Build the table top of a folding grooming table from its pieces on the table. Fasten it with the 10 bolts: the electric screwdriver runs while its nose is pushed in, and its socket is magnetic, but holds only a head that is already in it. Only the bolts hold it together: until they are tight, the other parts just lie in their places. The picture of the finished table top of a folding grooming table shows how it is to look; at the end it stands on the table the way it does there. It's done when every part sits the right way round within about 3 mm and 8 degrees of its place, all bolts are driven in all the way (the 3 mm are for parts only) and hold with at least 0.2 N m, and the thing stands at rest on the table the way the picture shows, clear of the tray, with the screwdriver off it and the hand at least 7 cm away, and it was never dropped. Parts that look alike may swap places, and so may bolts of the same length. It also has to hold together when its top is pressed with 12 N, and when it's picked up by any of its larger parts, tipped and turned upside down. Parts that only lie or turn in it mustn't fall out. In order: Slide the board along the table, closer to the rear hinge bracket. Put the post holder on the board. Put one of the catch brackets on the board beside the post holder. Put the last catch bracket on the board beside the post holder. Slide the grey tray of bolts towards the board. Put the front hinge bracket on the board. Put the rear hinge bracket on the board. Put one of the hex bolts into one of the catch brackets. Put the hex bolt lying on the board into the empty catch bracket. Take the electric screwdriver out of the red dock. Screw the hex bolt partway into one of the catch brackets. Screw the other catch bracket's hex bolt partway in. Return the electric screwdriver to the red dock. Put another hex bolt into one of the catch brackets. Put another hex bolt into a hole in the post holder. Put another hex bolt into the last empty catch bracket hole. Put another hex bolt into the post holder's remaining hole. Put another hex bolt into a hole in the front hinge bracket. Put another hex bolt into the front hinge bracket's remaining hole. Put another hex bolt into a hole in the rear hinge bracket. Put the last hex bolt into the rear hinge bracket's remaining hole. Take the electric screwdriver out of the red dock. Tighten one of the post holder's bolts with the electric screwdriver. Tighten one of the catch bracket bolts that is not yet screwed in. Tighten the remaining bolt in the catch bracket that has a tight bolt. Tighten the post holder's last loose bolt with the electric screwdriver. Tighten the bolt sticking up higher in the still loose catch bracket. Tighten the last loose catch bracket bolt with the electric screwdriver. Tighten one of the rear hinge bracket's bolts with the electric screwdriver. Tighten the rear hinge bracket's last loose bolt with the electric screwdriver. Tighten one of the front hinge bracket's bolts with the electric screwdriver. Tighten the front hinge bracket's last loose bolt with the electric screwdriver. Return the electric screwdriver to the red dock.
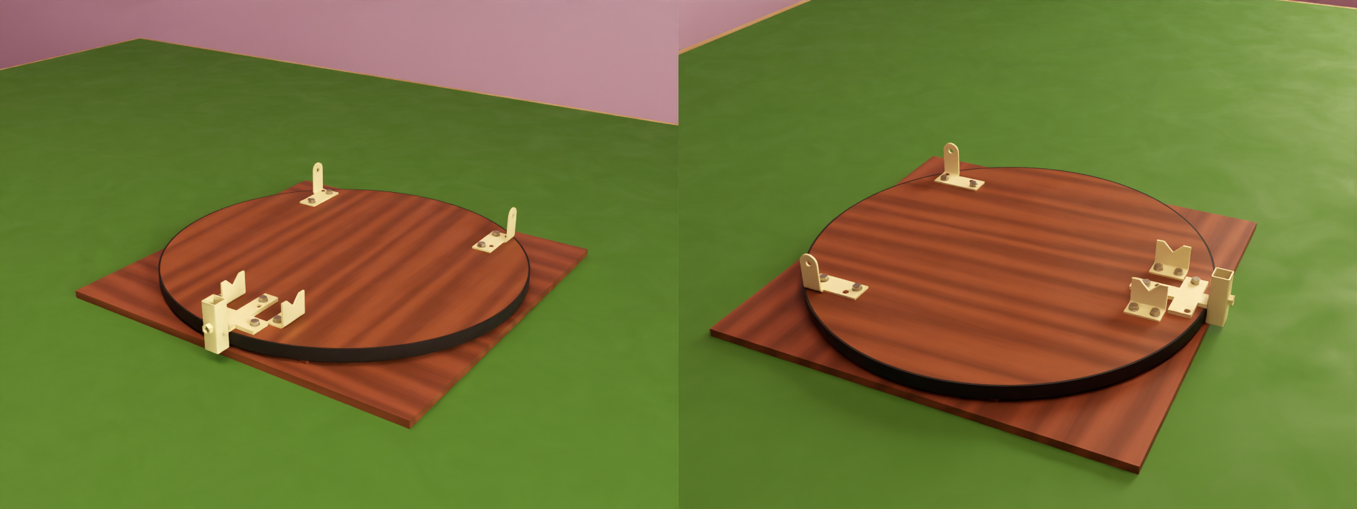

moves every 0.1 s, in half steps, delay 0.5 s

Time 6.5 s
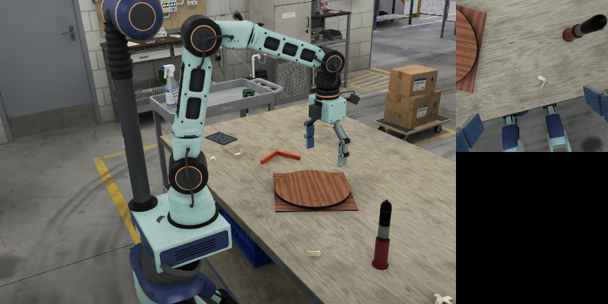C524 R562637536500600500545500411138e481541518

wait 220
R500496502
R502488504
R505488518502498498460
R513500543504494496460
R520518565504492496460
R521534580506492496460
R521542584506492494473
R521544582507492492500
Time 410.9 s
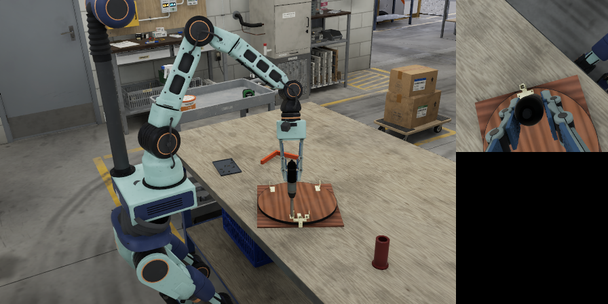C524 R543670573498595469400499504030e473551595

hold
hold
hold
hold
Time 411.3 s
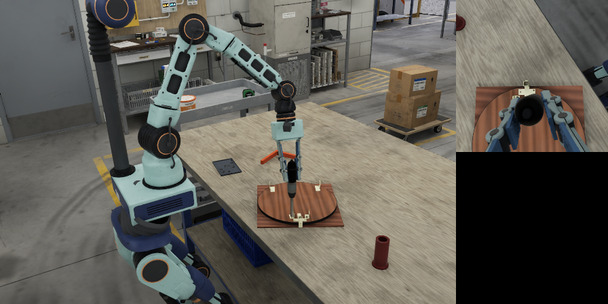C524 R543670573506595468402499479030e470548593

hold
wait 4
R500500500
hold
R500500498
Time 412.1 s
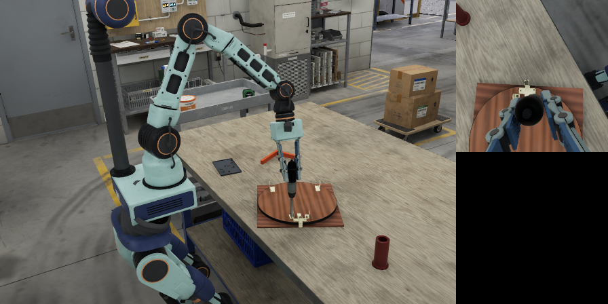C524 R543670574507595469403499475030e469548593

R498500498
hold
R496500498
R498500496
R498500496
R498500496
hold
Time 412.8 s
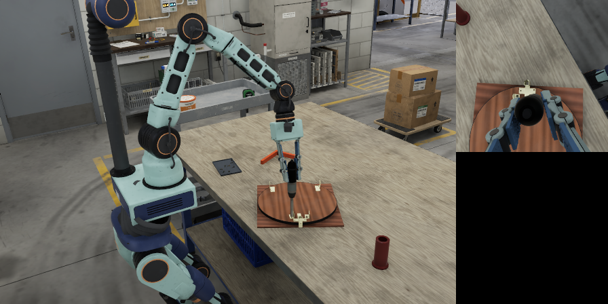C524 R543670573507595469403499475030e469548592

R498498498
R500498500498500500500
hold
hold
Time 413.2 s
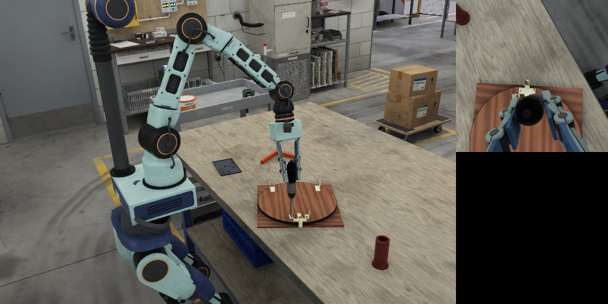C524 R542670573507595470403500475030e469547592

hold
hold
hold
hold
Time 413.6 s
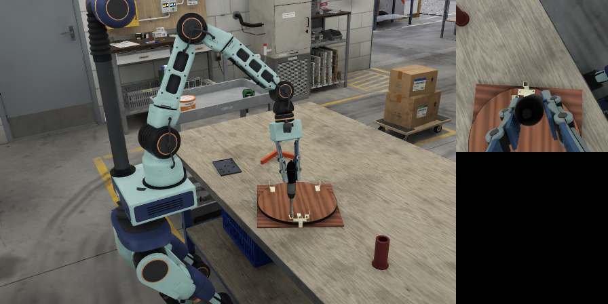C524 R542670572507595469403499475030e469548592

hold
hold
hold
hold
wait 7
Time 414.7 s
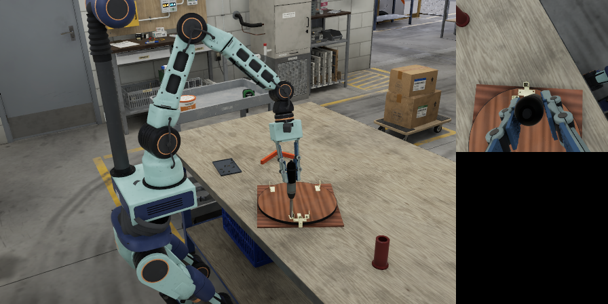C524 R542670572507595469403499475030e469548592

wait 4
R500500502
R500502502
R500506502
R500508500
R500510500
R500510500
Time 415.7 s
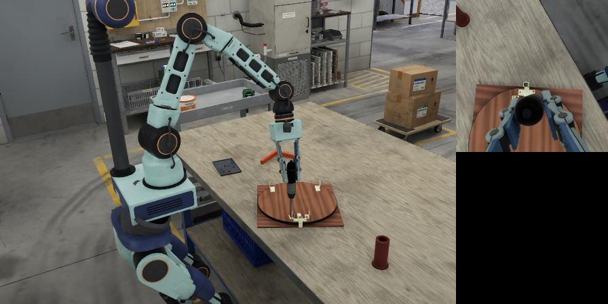C524 R542670572507595469403499475030e469548592

R500510500
R500512500
R500512500
R500512500
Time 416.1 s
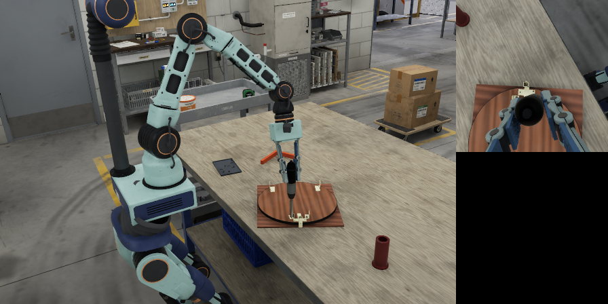C524 R542670573507595469403499475030e469548592

hold
hold
hold
hold
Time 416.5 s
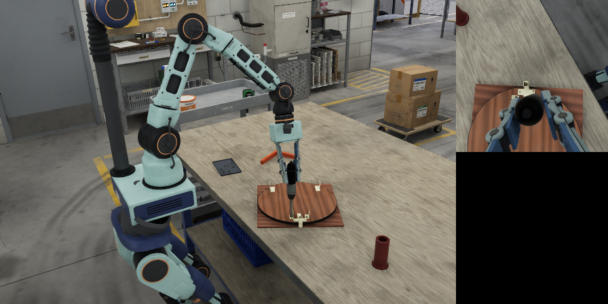C524 R542671573507595469403499475030e470548593

hold
hold
hold
hold
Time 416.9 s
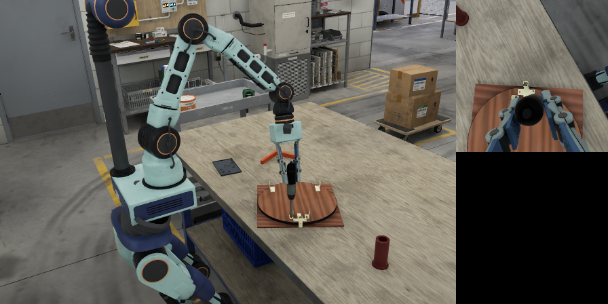C524 R542671573507595469403499475030e470548593

hold
hold
hold
hold
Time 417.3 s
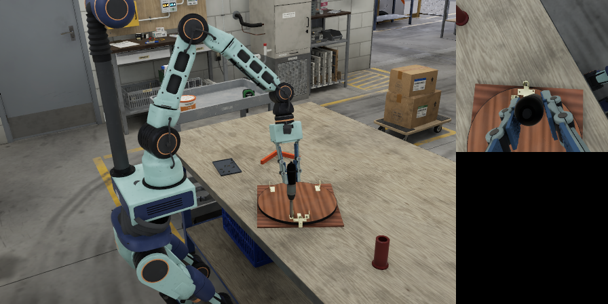C524 R542671573507595469403499475030e470548593

R500506500
R500498500
R498496500
hold
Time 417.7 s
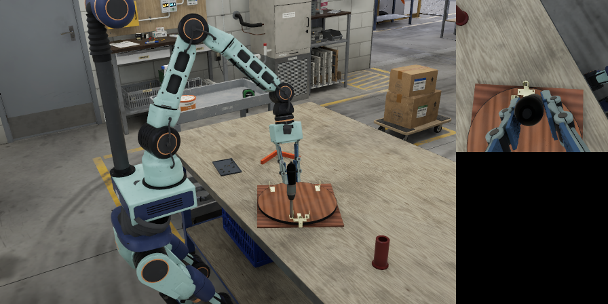C524 R542671573507595469403499475030e470548593

R500500500
hold
hold
hold
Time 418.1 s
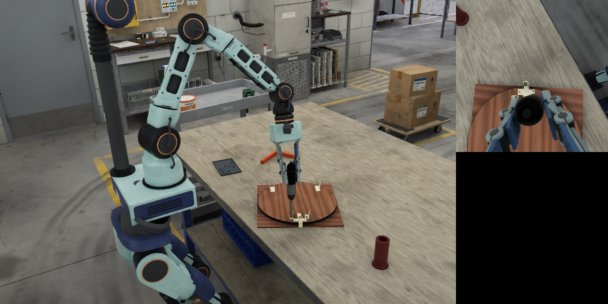C524 R542671573507595469403499475030e469548593

hold
hold
hold
hold
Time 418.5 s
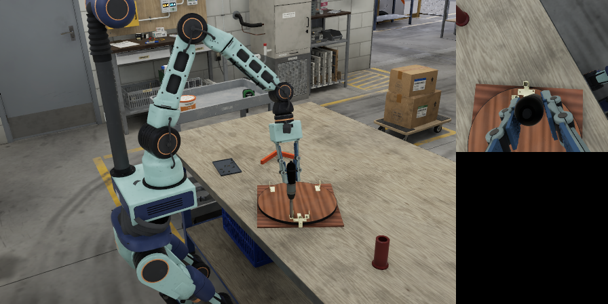C524 R542671573507595469403499475030e469548592

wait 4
R500498500
R500496500
R500494500
R500492500
R500490500
hold
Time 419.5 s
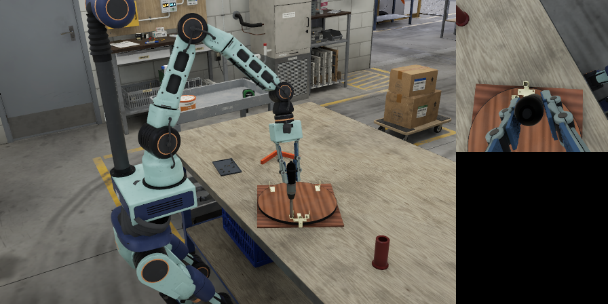C524 R542671573507595469403499475030e469548592

hold
R500498500
hold
hold
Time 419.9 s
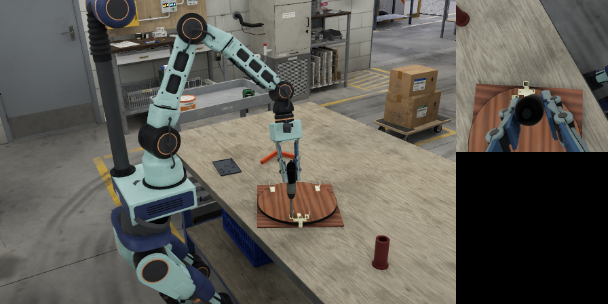C524 R542670573507595469403499475030e469548592

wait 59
R500496500
R500492500
R500482500
R502464500
R511452491500498500500
R530452466500494500500
R550458445500490500500
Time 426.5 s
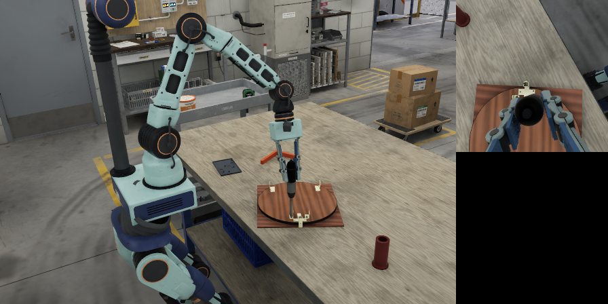C524 R542669573507595469403499475030e468547592

R560462436502486500500
R562464434500486500500
R564464434500486500500
R564468434498486500500
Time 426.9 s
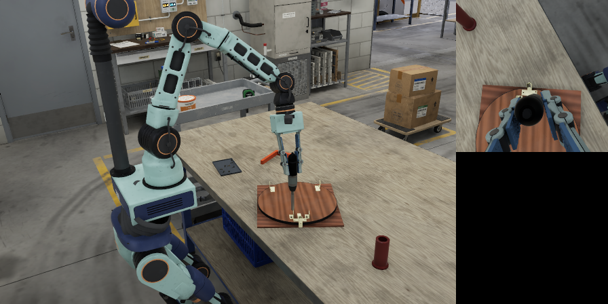C524 R544661571508595469403499474030e465546590

R567472430498486498500
R565480430500486498500
R567484426500484498500
R567488428498486498500
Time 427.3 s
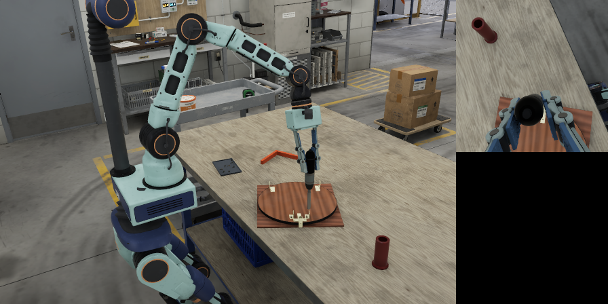C524 R557653557509595471406499465030e470547586

R567492428498486498500
R567496430498484498500
R567500428500484498500
R565502432500486498500
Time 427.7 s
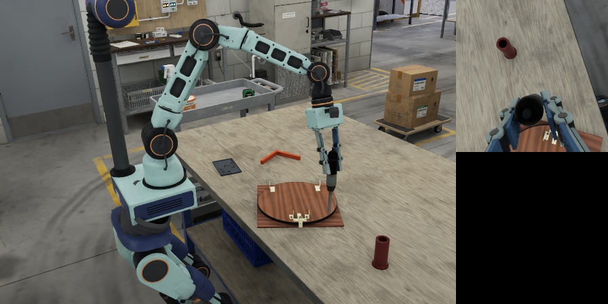C524 R571648542512595473411498455030e480551582

R563506432498486498500
R556506442498488496500
R541504457498492496500
R524500475498494498500
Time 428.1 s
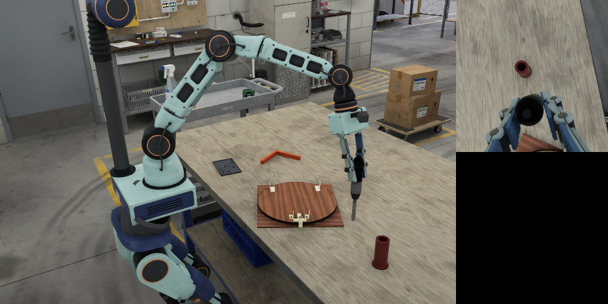C524 R586647526515595474416498445030e493559574

hold
hold
hold
hold
